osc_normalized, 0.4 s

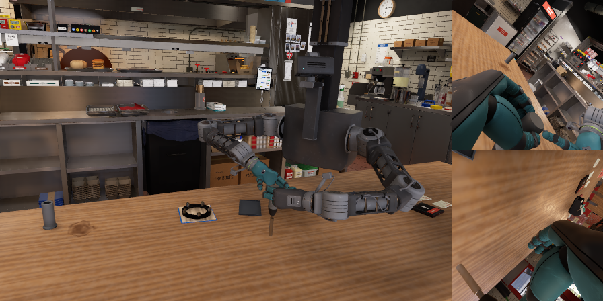R 481 46 151, 63 73 -28, -76 51 -40, 96, tips 15 -12 123, 21 105 124, 4 106 125, -13 107 122. L 575 104 206, -60 -77 -21, -79 62 0, 27, tips 15 -25 124, 23 -67 125, 6 -67 125, -10 -43 56. Base. Camera 1494 607 623, -76 -59 -27, -62 78 3

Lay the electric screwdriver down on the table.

[-0.004, -0.073, 0.044, 0.000, 0.000, 0.000, -1.00, 0.000, 0.000, 0.000, 0.000, 0.000, 0.000, 0.000, 0.000, 0.000, 0.000, 0.000, 0.000, -0.024, -0.024, 0.033, 0.047, -0.077, -0.025, 0.75, 0.000, 0.000, 0.000, 0.000, 0.000, 0.000, 0.000, 0.000, 0.000, 0.000, 0.000, 0.000, 0.000, 0.000, 0.000]
